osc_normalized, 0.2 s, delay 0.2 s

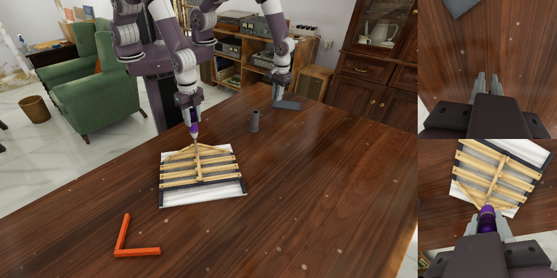R 489 -85 956, 4 1 -100, 23 -97 0, 35. L 461 351 913, 1 0 -100, 100 4 1, 14. Base. Camera 1147 -329 1423, -71 33 -63, 46 89 -5

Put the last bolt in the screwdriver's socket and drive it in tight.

[0.009, -0.036, 0.000, 0.052, 0.020, 0.000, 1.00, -0.012, 0.010, 0.090, -0.001, 0.001, 0.007, 0.71, 0.000, 0.000, 0.000]
